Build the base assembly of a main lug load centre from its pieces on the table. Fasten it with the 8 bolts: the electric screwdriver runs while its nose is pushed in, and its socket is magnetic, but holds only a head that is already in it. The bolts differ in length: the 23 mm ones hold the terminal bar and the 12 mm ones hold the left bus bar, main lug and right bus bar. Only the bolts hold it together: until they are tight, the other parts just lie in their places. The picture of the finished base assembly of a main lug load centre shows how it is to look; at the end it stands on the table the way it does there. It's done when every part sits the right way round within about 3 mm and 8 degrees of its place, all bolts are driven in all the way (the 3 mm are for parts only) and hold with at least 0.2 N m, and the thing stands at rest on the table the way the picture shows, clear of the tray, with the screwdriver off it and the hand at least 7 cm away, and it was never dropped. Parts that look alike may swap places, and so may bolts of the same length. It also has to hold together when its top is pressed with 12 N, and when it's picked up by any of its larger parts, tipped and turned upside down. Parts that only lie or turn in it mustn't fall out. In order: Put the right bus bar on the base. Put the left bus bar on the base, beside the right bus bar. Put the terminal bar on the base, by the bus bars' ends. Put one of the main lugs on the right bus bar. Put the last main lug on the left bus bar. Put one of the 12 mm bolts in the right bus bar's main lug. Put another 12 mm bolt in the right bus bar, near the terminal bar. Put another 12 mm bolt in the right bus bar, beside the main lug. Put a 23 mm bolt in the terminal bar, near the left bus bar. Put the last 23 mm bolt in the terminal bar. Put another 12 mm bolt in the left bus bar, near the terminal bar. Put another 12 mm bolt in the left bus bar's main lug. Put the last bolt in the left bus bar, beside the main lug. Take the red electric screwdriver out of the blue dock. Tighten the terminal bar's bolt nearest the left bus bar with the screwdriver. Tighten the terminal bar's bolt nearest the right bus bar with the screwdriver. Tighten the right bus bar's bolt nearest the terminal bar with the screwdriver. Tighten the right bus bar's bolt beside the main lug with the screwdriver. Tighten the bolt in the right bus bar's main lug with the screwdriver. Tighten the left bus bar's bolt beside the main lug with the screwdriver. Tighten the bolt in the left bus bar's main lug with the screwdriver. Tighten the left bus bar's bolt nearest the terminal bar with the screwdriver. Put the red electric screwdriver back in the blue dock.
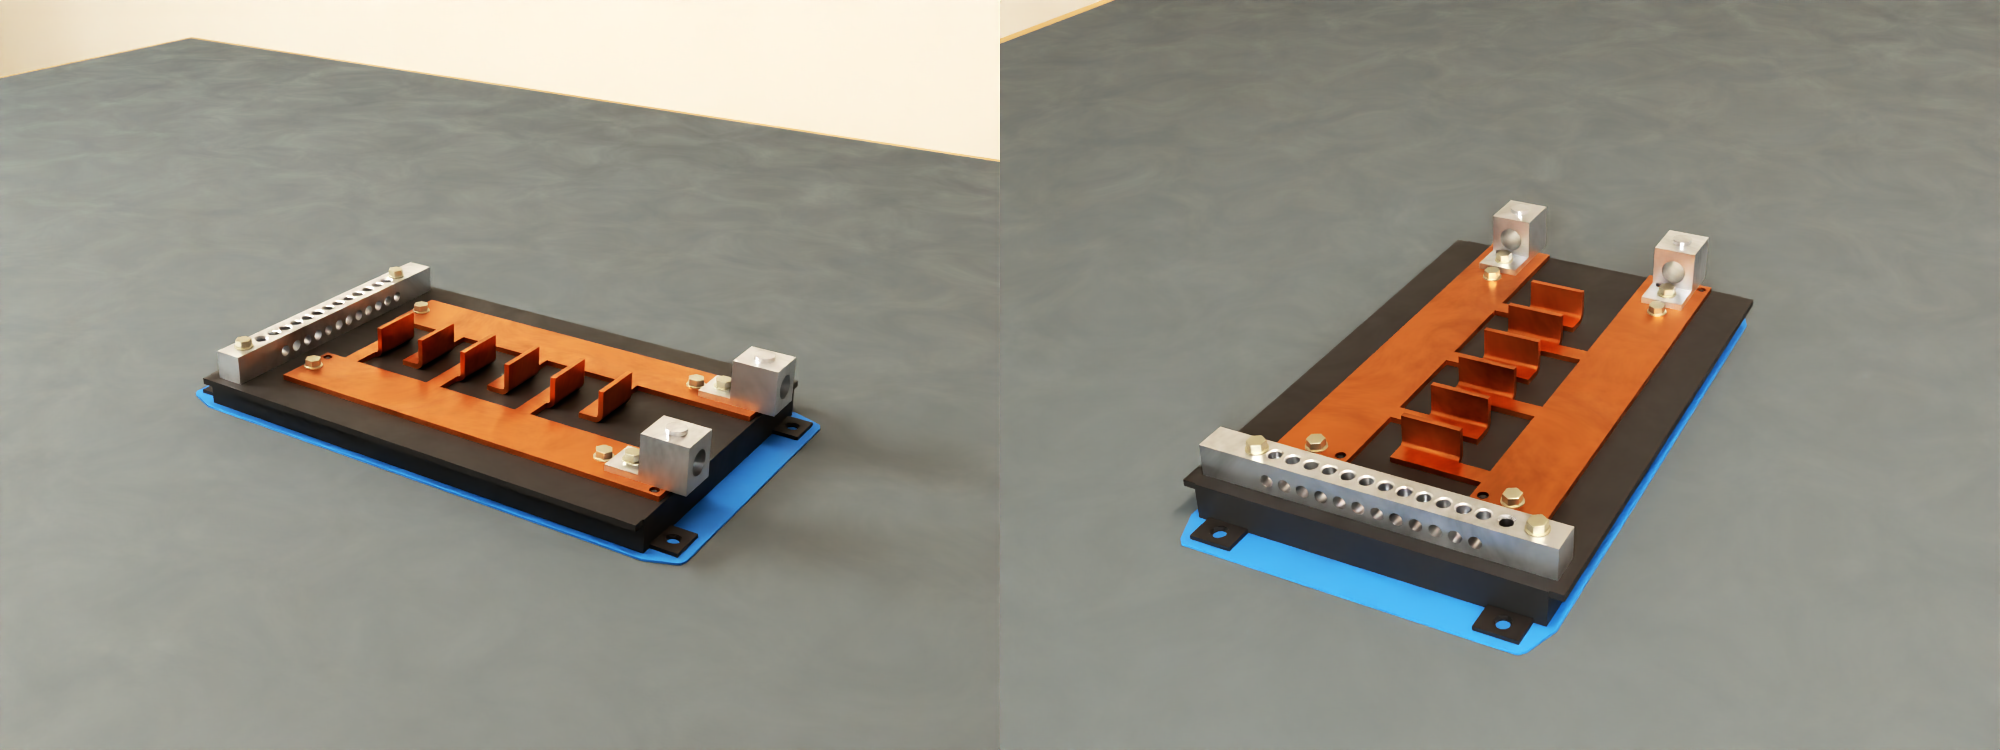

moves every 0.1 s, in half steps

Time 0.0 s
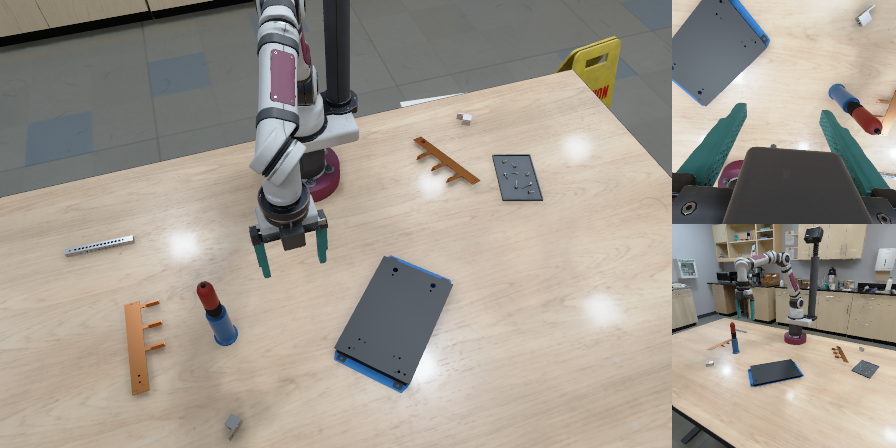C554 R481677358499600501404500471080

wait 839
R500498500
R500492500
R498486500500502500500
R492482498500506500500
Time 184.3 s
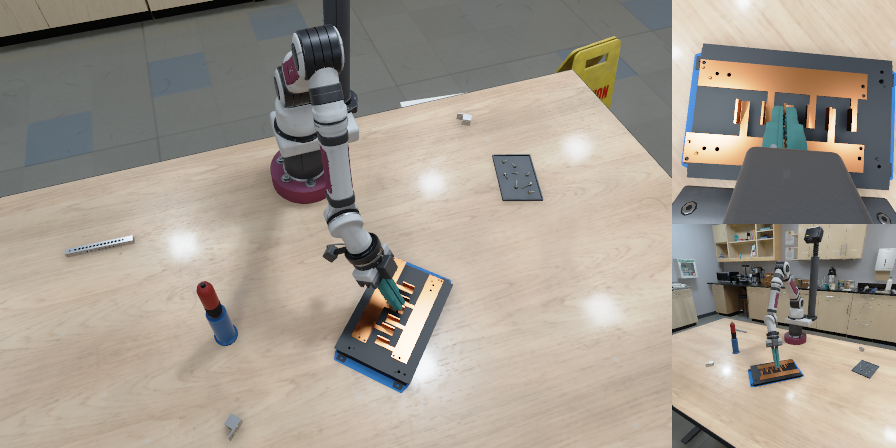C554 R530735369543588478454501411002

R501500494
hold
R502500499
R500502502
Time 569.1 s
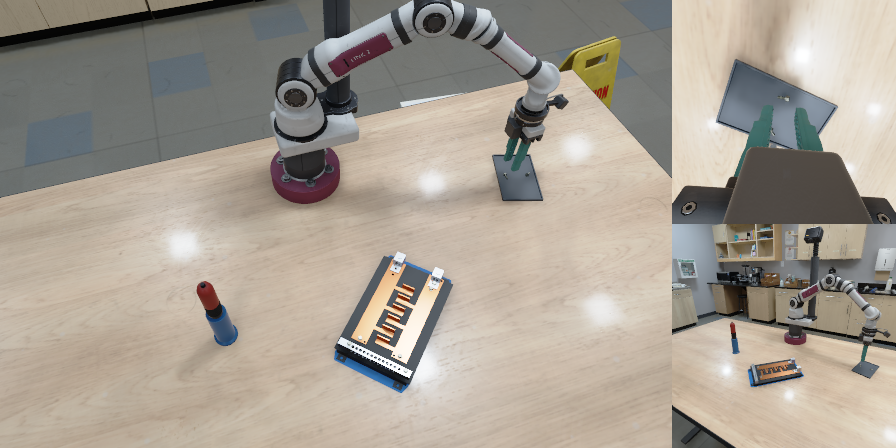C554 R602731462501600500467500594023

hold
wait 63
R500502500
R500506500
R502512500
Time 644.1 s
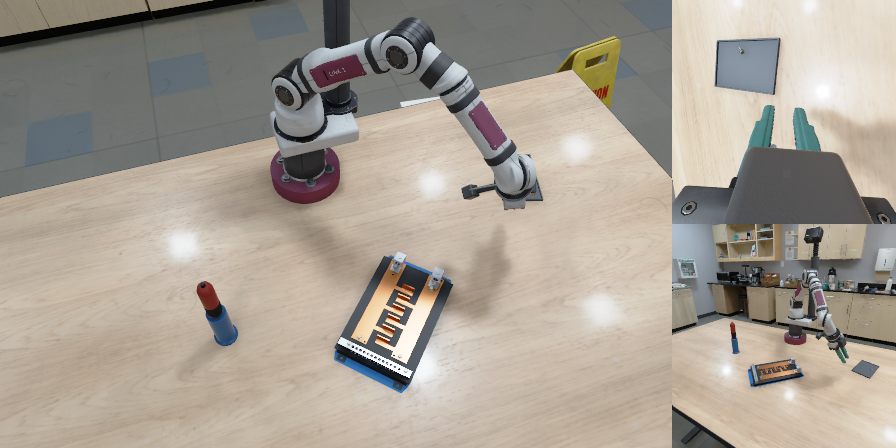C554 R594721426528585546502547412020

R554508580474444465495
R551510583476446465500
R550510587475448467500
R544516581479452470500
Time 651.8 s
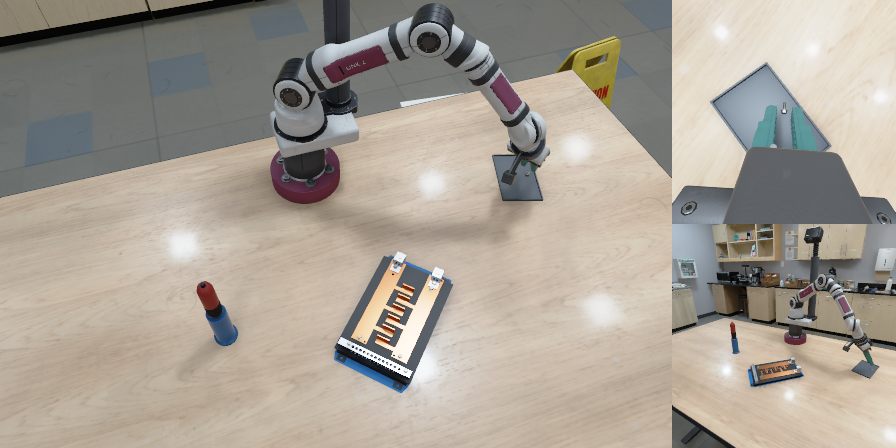C554 R614732461534585539574501433015

R506524508
R508528508499502498500
R509528506
R505526505
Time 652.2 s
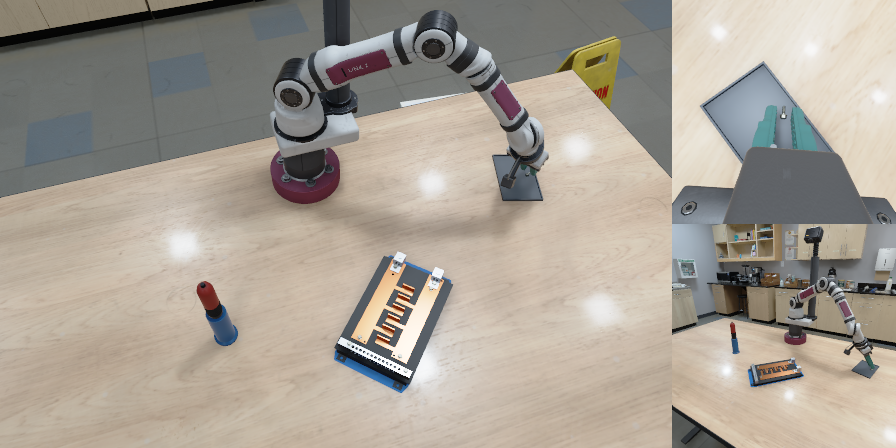C554 R616737462535585539574500433015

R503522503
R500516500
R500510498
hold
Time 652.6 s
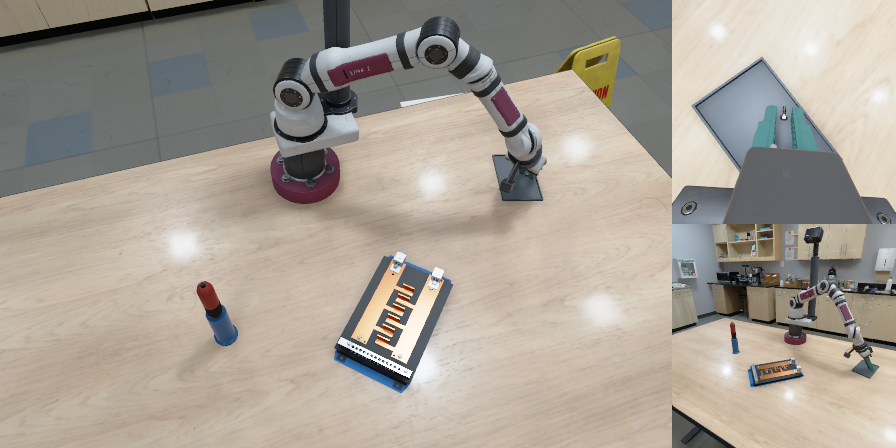C554 R616741462535585539574500433016

hold
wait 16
R498500500500500500485
R498498500
hold
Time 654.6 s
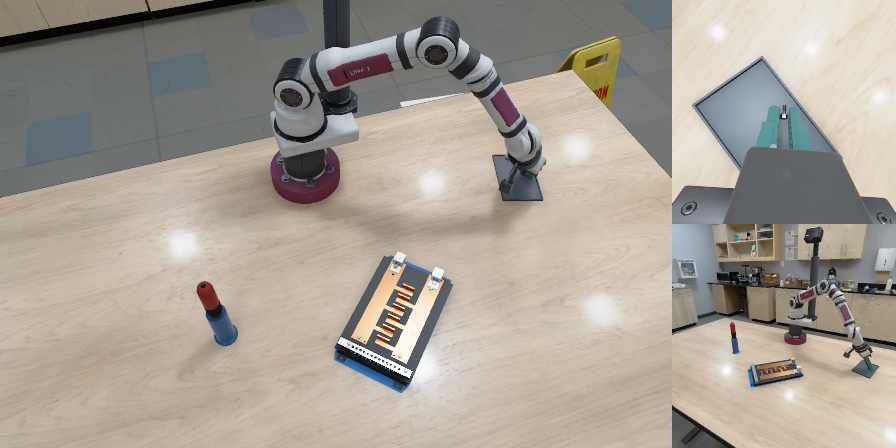C554 R616741462536585539574500433009

hold
hold
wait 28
R500496498
R500490498500500502500
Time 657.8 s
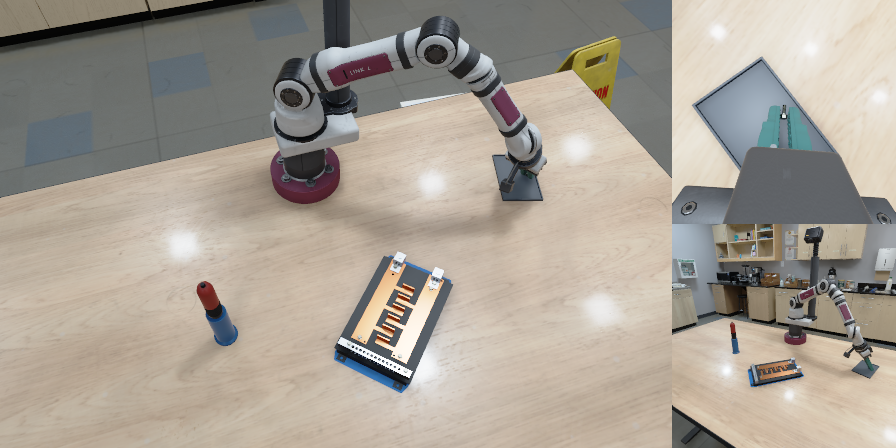C554 R616740462535585539574500433008

R499480489503506505500
R493474478504512507500
R483474461507520514500
R476474447509528521500
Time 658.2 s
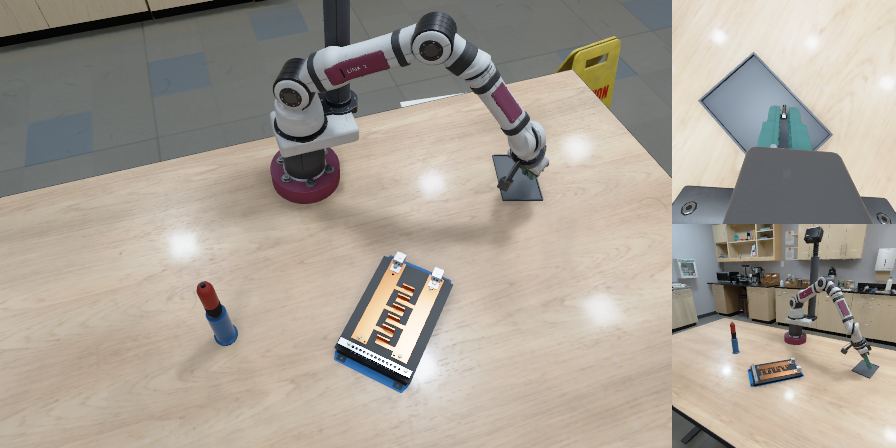C554 R614735456533586538565508425008

R467476428514536528500
R458478413517542531500
R448482413516546533500
R442486417516548535500
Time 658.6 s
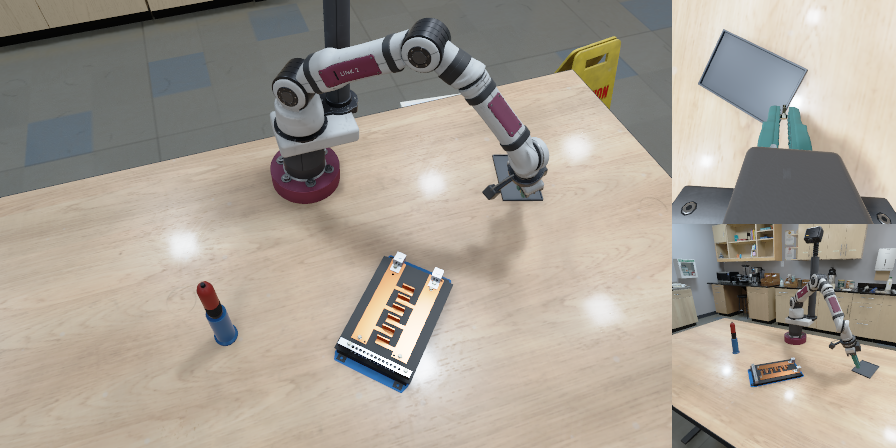C554 R605731440527588539539527412008

R438486420517550537500
R436486420517550537500
R434488419519552538500
R429490422519552538500
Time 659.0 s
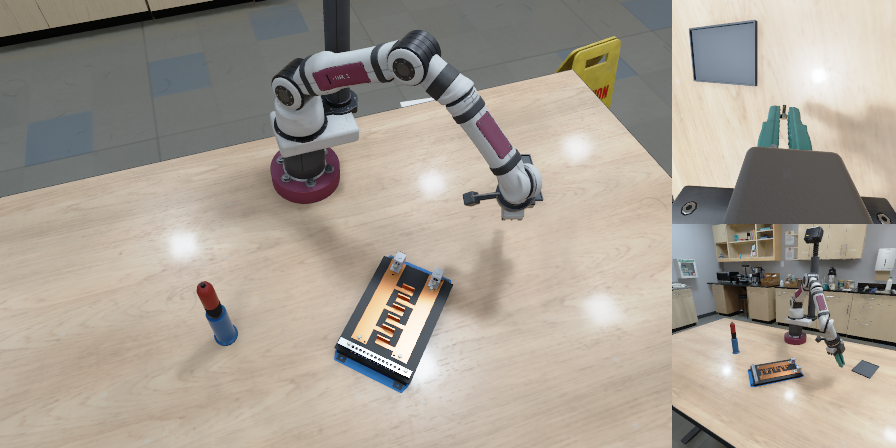C554 R592728423519588542495544410008

R422492425519554538500
R419492428519554538500
R418494434521554538500
R420498441523554541500
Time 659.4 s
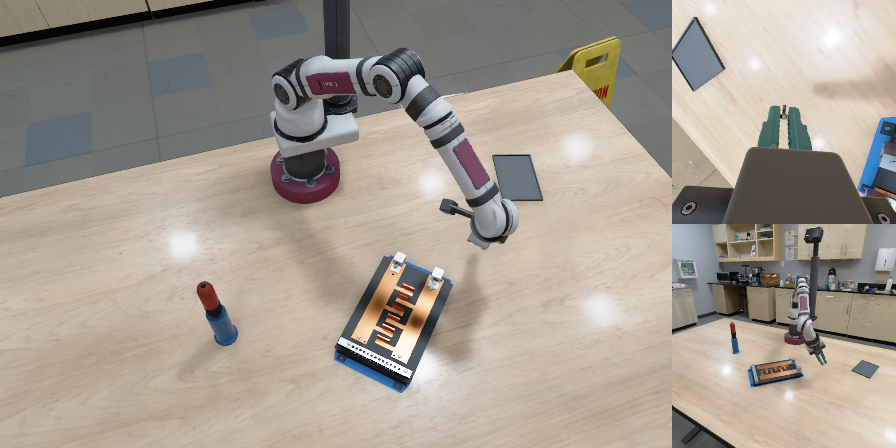C554 R572726406514585550444548433008

R419500446523554541500
R413502451525556541500
R407506458527556542500
R404510463526556544500
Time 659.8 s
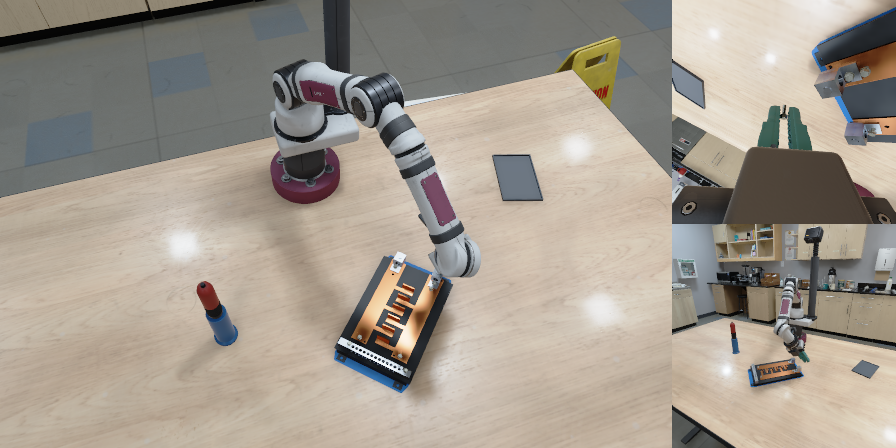C554 R553727396513579560410535473008

R402512465526554544500
R401514469529554542500
R413520478526546537500
R429524488521536532500
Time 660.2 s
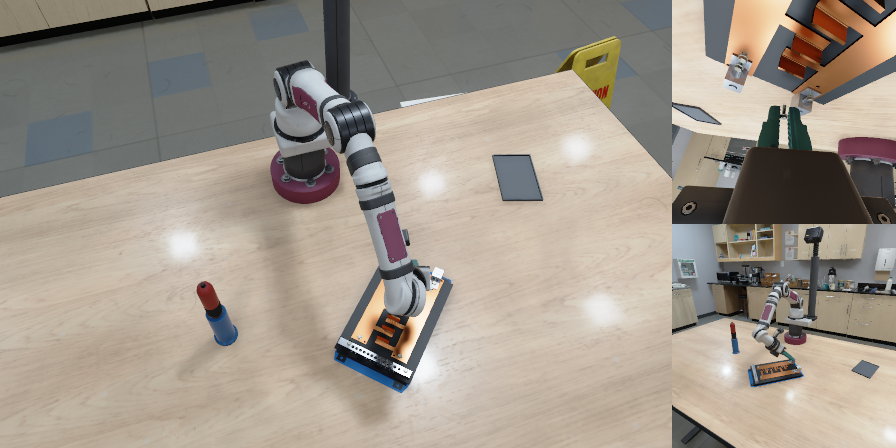C554 R535729391515571569401512510008

R451526492515526522500
R470526495509516515500
R484520498504506507500
R494512500
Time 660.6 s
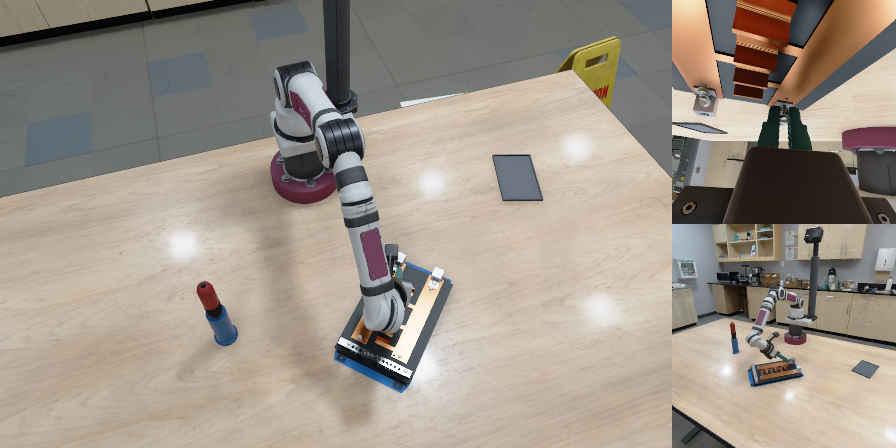C554 R527734390516567572403499523008

R500506500
hold
hold
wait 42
R498504500
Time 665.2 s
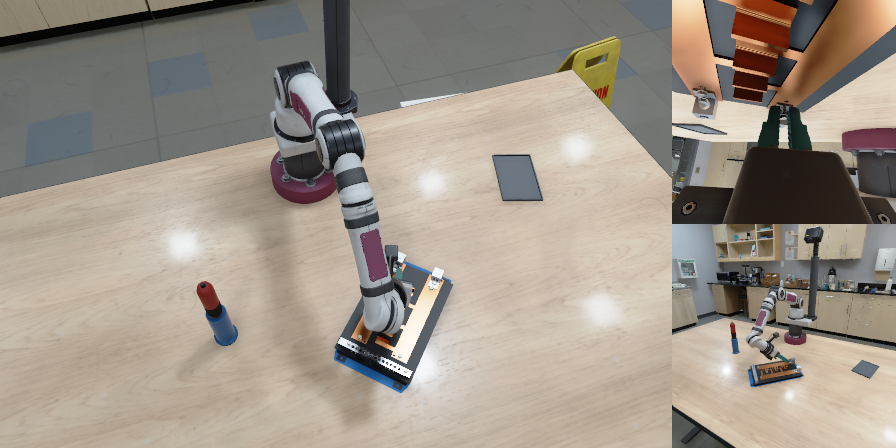C554 R527735390516567572403499523008

R498506500
R498506500
R500504500
R500502498
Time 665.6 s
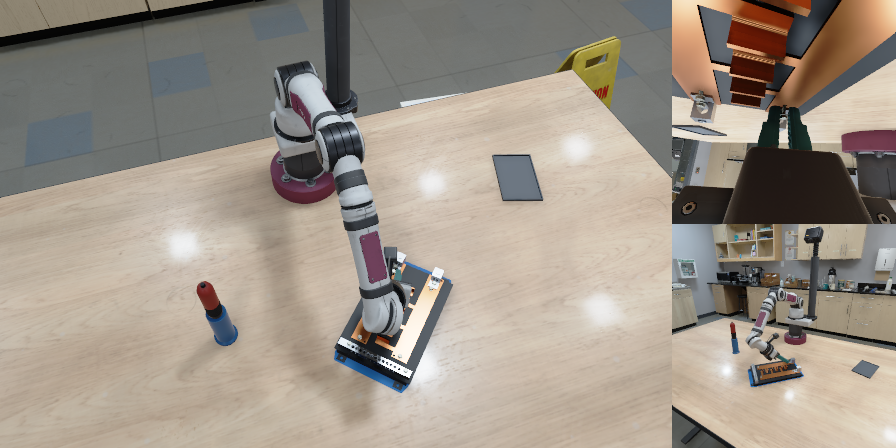C554 R527736390516567572403499523008

R500502498
hold
R502502500
hold
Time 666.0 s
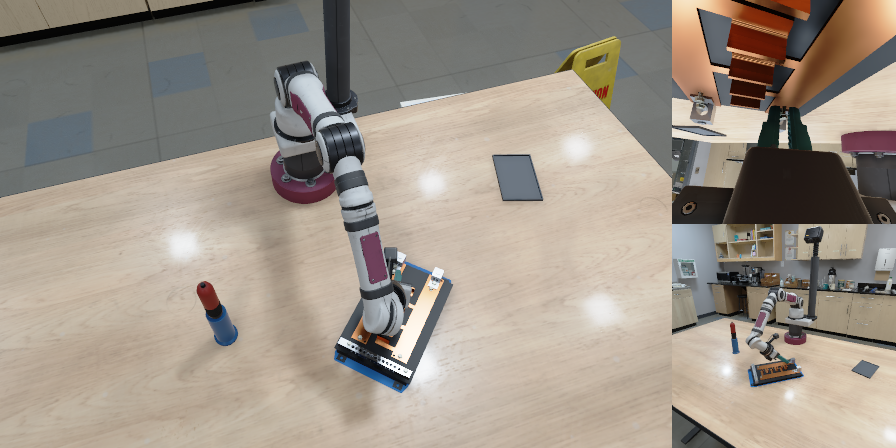C554 R527736390516567572403499523008

R501498502
hold
R500500502
hold
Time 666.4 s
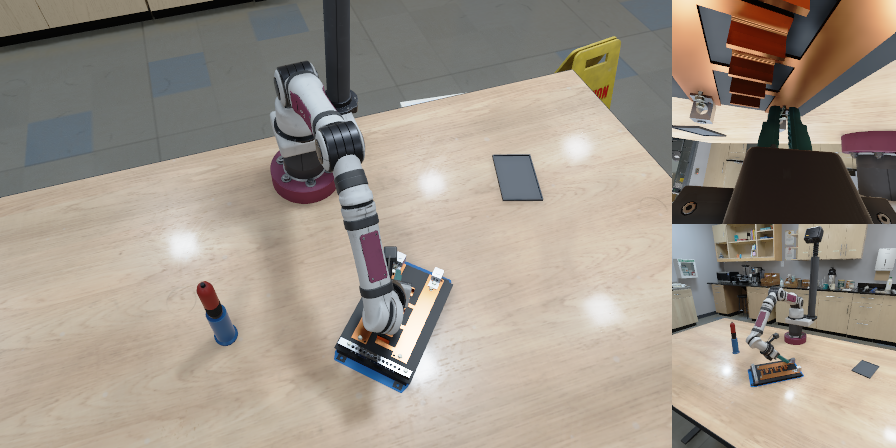C554 R527736390516568572403499523008

R498502500
hold
R500500498
hold
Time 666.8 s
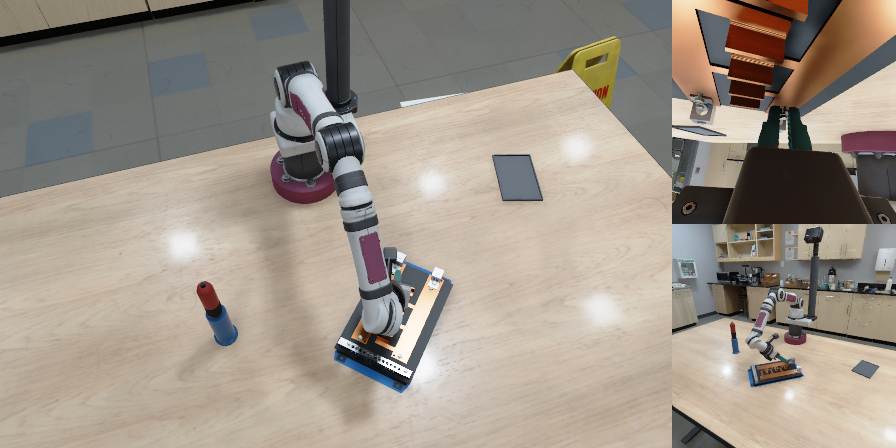C554 R527736389516567572403499523008

R502500499
R502502500
R500504502
R500502502
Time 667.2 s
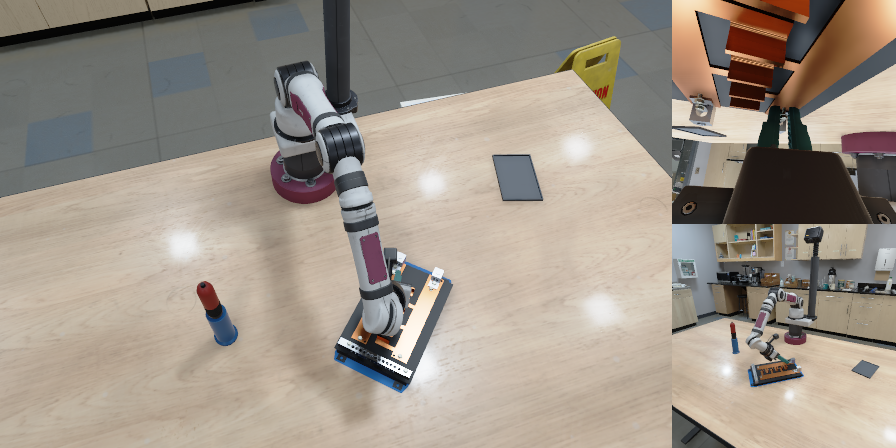C554 R527737390517567572403499523008

hold
hold
hold
hold
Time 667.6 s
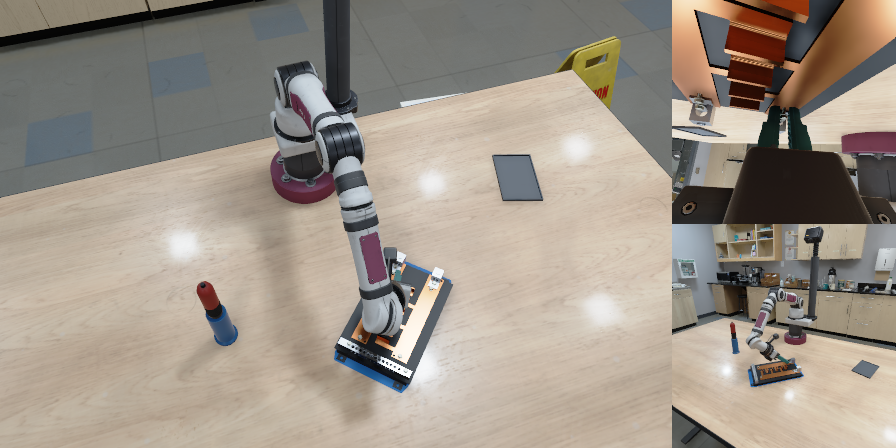C554 R527737390516567572403499523008

hold
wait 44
R500500500500500500514
R500500500500500500507
hold
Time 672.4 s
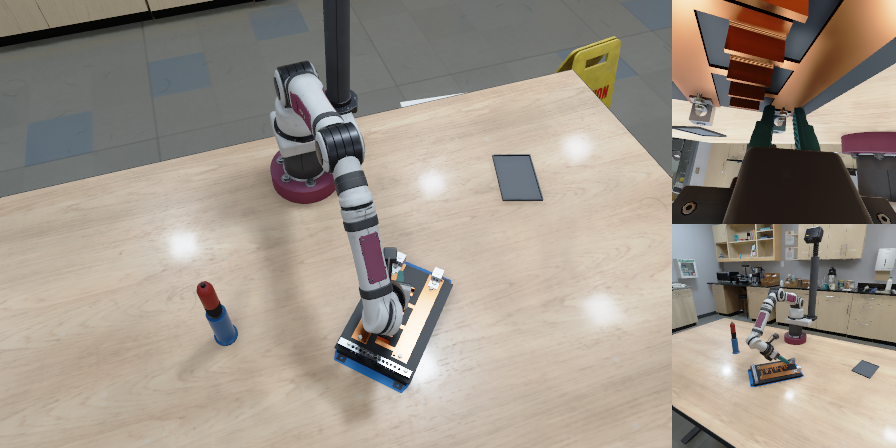C554 R527737390516567572403499523016

hold
hold
hold
hold
